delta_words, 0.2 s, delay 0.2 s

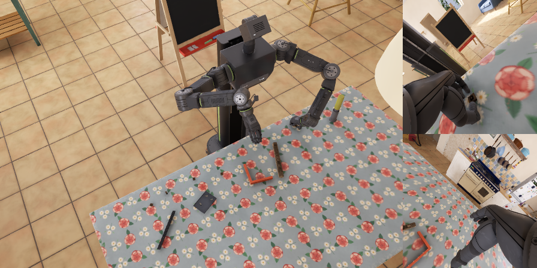R 166 1317 986, 0 100 0, 48 0 -88, 81, tips 13 -10 103, 18 89 104, 3 89 105, -11 90 102, -24 88 86. L 490 1749 1357, -1 100 4, 53 4 -85, 12, tips 14 -22 90, 15 -57 92, 5 -36 62, -8 -34 55, -18 -32 50. Base. Camera 2513, -5 80 60, 100 6 0

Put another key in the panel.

R right 0 L down 9 tipaway 0 open 1t500501501i500500500m500500500r500500500l500500500
